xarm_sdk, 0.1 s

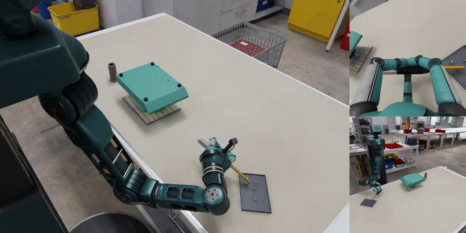R 474 -168 97, 75 44 -49, -7 -69 -72, 15, tips 0 -7 143, 6 4 144, -28 16 153. Base. Camera -33 -556 813, 46 59 -67, 79 -61 1
arm.set_servo_cartesian([474.3, -168.1, 97.1, -124.4, -29.0, -41.1])
arm.set_gripper_position(86)
arm.move_thumb(0.0, -7.5, 142.6)
arm.move_index(6.4, 3.7, 144.1)
arm.move_middle(-28.1, 16.2, 152.5)
base.move(0.0, 0.0, 0.0)

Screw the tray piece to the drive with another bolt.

arm.set_servo_cartesian([473.5, -175.5, 86.7, -125.2, -29.9, -41.9])
arm.set_gripper_position(1)
arm.move_thumb(0.0, -2.5, 139.8)
arm.move_index(-8.4, -5.2, 132.1)
arm.move_middle(11.9, -6.8, 125.5)
